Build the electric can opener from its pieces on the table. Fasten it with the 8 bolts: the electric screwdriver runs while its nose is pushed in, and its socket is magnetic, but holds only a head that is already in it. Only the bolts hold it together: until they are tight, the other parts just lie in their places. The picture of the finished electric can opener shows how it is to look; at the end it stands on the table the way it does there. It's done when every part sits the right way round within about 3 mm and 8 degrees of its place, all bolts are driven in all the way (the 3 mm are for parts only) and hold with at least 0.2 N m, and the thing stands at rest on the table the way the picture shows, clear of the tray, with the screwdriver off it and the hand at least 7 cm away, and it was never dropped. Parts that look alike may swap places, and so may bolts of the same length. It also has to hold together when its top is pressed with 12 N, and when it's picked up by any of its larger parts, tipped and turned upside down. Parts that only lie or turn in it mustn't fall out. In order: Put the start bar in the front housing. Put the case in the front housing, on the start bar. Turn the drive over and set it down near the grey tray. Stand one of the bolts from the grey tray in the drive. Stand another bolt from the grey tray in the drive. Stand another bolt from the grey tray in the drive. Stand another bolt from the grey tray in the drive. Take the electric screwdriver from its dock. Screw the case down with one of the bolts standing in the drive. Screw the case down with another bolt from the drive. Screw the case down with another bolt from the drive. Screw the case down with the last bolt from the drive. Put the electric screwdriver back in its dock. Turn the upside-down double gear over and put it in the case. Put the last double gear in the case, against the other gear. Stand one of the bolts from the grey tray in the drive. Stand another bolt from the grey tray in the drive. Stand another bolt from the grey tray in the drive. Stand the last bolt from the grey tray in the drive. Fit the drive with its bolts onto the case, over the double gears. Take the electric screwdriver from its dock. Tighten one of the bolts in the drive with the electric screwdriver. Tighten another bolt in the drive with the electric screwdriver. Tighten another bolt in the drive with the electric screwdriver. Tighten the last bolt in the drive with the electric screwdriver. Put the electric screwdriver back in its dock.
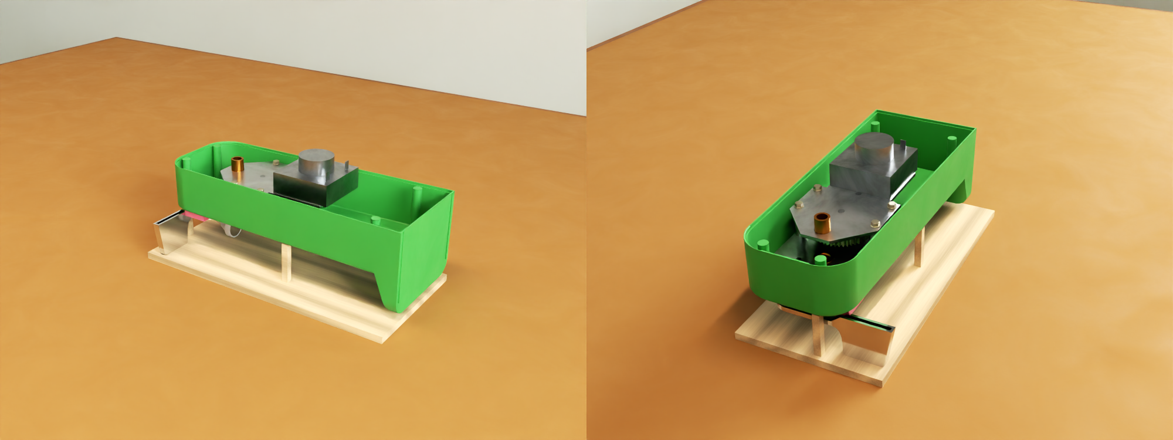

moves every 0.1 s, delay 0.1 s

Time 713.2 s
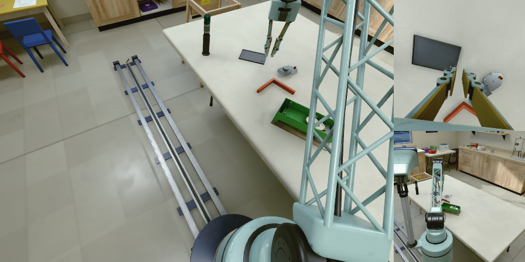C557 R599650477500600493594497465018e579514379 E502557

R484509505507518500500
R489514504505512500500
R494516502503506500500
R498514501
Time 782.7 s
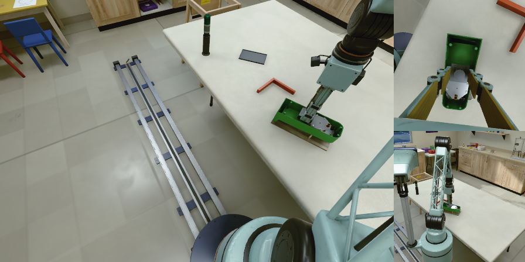C557 R611640364503600498558500581049e584453310 E502557

hold
R501499500501500501500
R501499500501500502500
R501499500501500502500
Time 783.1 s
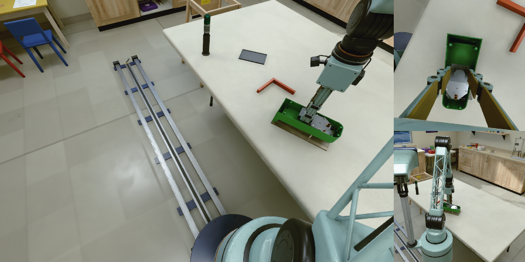C557 R611640364503600498559500581049e584453310 E502557

R501500500501500501500
R501500499501500501500
R500500499501500501500
R500501499501500501500
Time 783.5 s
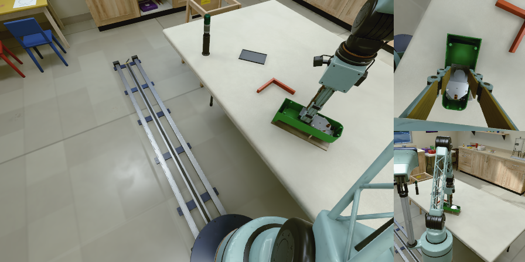C557 R611639363501600500559500581049e585453309 E502557

R500501500
R500501500500500501500
hold
hold
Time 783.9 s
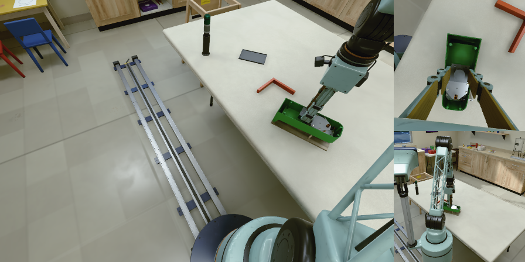C557 R611639363500600500559500581049e585453309 E502557

hold
hold
hold
hold
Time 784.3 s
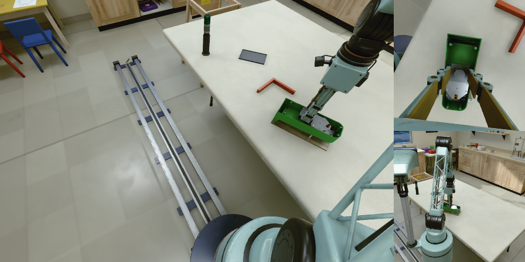C557 R611639363500600500559500581049e585453309 E502557

hold
hold
hold
hold
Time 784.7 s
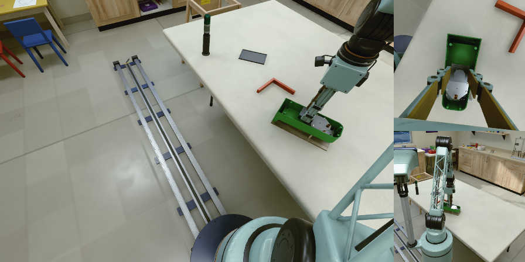C557 R611639363500600500558500581049e585453309 E502557

hold
hold
R500501500500500500500
R500500501498500498500
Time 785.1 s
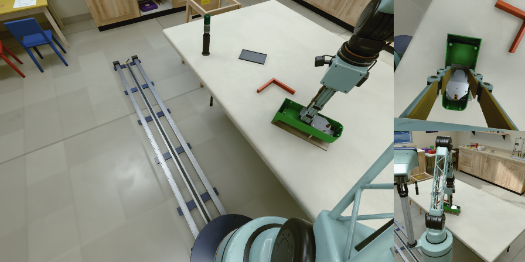C557 R611639363500600500558500581049e585453309 E502557

R500499501498500497500
R500499501499500497500
hold
R500499500
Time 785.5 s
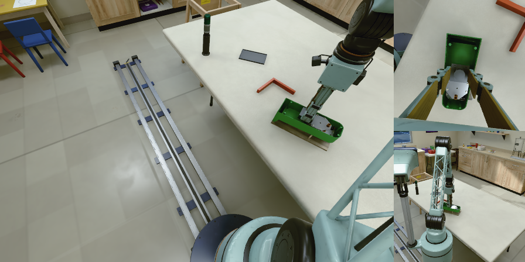C557 R611640364503600498558499581049e584453310 E502557

R499499500499500500500
R500499499
hold
R500499500
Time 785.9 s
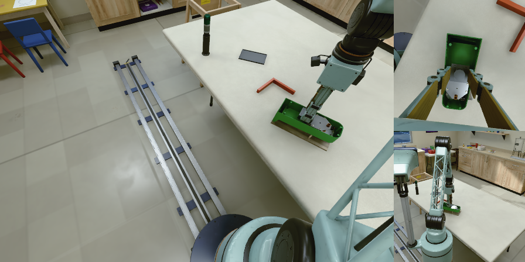C557 R611640364503600498558500581049e584453310 E502557

hold
R499499500
R499499499
R500499499501500501500
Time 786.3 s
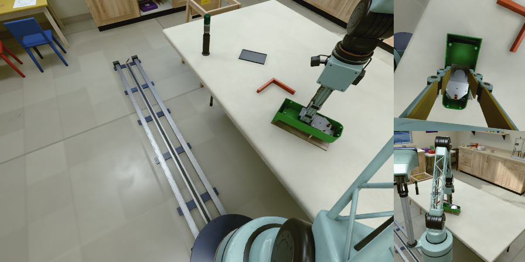C557 R611640364503600497558500581049e583453310 E502557

hold
R501500500501500502500
R501500500501500501500
R501500500501500501500
